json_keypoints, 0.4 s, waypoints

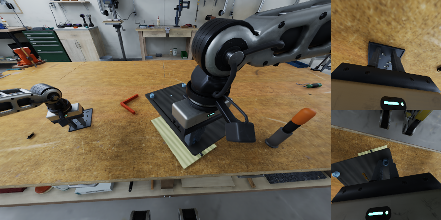R 284 -80 192, 0 0 -100, -45 90 0, 16. L 496 414 17, 16 6 -98, -35 93 0, 30. Base. Head -2 42. Camera 123 -3 438, 74 -3 -67, -3 -100 0
{"right": {"points": [284.7, -79.9, 312.0, 292.6, -96.2, 192.0, 276.3, -63.6, 192.0]}, "left": {"points": [476.0, 406.0, 134.7, 486.9, 437.1, 16.6, 504.7, 390.0, 16.6]}, "base": [0.0, 0.0, 0.000], "head": [-0.034, 0.734]}

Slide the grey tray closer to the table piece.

{"right": {"points": [285.2, -79.6, 309.0, 289.0, -89.0, 189.0, 279.9, -70.7, 189.0]}, "left": {"points": [458.8, 396.1, 131.9, 469.5, 426.9, 13.7, 487.3, 379.8, 13.7]}, "head": [-0.035, 0.734]}
